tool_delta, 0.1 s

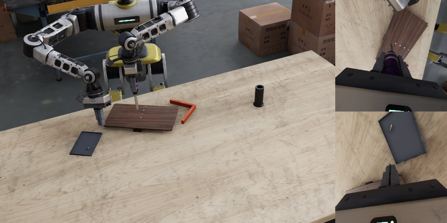R -360 1079 1424, 9 93 -35, -90 23 37, 2. L -203 930 1466, 0 100 0, -3 0 100, 33. Base. Camera 1139, -4 59 81, 100 7 0

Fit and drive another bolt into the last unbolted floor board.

R473481495522522472498 L500500499500500500482 B500500500
